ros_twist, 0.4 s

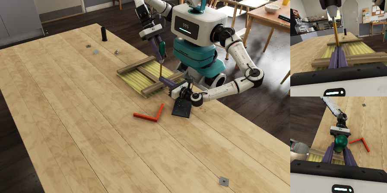R 439 119 236, -6 61 -79, 99 10 0, 32. L 440 124 89, 7 -100 -3, -100 -7 0, 2. Base. Camera 1138 889 839, -46 -61 -65, -80 60 -1

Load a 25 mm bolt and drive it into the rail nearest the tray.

right_twist: {linear: {x: 0.000, y: 0.000, z: 0.000}, angular: {x: 0.00, y: 0.00, z: 0.00}}
right_gripper: {position: 0.000}
left_twist: {linear: {x: -0.001, y: 0.001, z: -0.001}, angular: {x: 0.00, y: 0.00, z: 0.00}}
left_gripper: {position: 0.013}
cmd_vel: {linear: {x: 0.000, y: 0.000}, angular: {z: 0.000}}
